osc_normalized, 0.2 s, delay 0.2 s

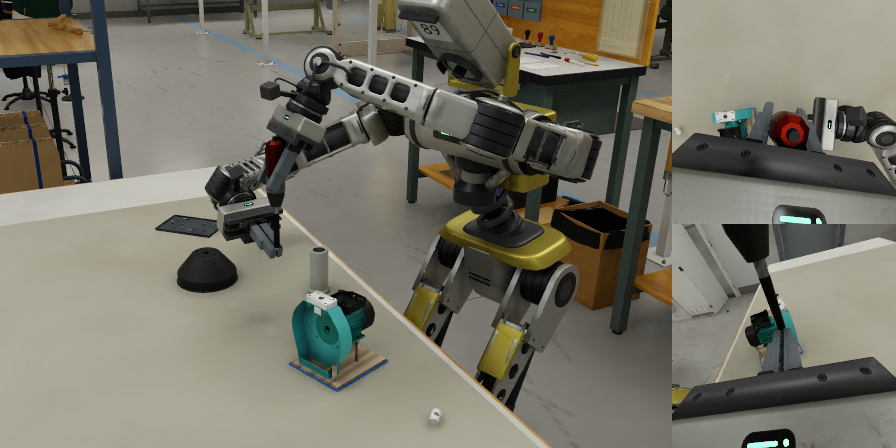R 538 -51 177, 17 94 -29, 98 -17 0, 3. L 549 -42 311, 49 -13 -86, -27 -96 -1, 30. Base. Camera 1278 920 724, -62 -68 -38, -74 67 1

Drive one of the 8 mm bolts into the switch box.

[-0.004, 0.011, -0.007, 0.176, -0.027, 0.000, 0.90, 0.001, 0.000, -0.003, 0.000, 0.000, 0.000, 0.63, 0.000, 0.000, 0.000]
